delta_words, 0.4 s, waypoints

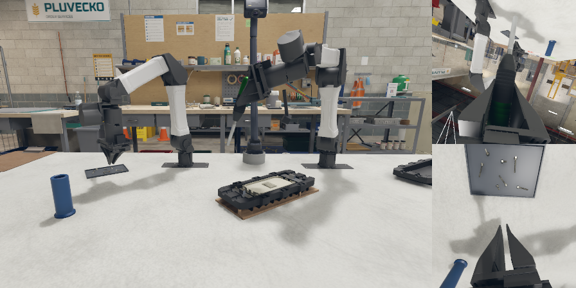R -375 245 801, -3 100 3, 68 0 74, 10. L 78 35 721, -90 29 32, -31 9 -95, 35. Camera 312, 0 22 98, 100 0 0

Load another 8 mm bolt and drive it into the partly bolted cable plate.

R left 44 down 18 away 40 tipnear 1 cw 10 tipright 1 L right 6 up 2 away 10 tipaway 2 cw 1 tipleft 1 close 10
